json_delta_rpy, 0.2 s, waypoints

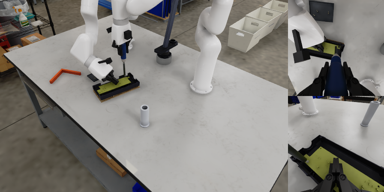R 410 -15 55, -29 80 -52, 94 34 1, 0. L 330 -16 213, 0 0 -100, -100 -2 0, 34. Camera 1011 800 818, -54 -52 -66, -70 72 0

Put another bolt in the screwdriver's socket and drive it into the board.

{"right": {"position": {"x": -1.7, "y": -0.4, "z": -3.5}, "rotation": {"roll": -0.3, "pitch": 0.2, "yaw": 0.0}}, "left": {"position": {"x": 0.0, "y": 0.0, "z": 0.9}, "grip": 0.00}}
